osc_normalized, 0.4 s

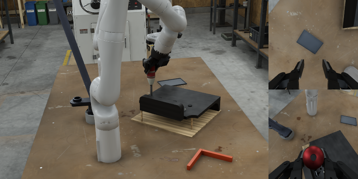R 268 -35 253, -28 51 -82, 88 47 -1, 37. L 401 400 202, 0 0 -100, -68 -74 0, 50. Camera 100 -1606 814, 5 92 -38, 100 -7 -4

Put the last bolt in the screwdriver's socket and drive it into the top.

[-0.007, 0.001, -0.010, 0.000, 0.000, 0.000, 0.36, 0.000, 0.000, 0.000, 0.000, 0.000, 0.000, -0.17]
